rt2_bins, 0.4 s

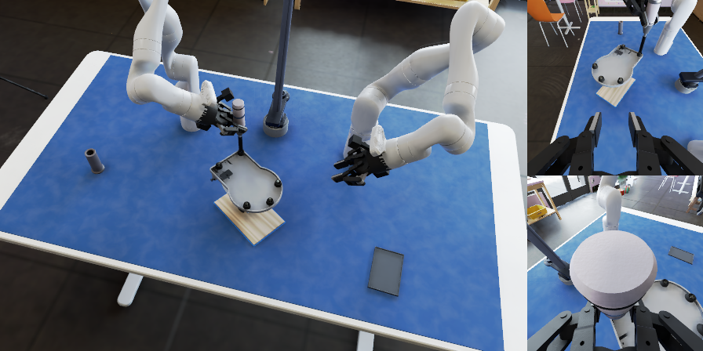R 309 -57 335, -38 68 -63, 87 50 1, 35. L 418 270 350, 0 -72 -70, -100 0 0, 39. Camera 1166 220 1309, -57 -13 -81, -24 97 2

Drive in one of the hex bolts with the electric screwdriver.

0 127 127 129 128 128 128 255 128 128 128 128 128 128 140
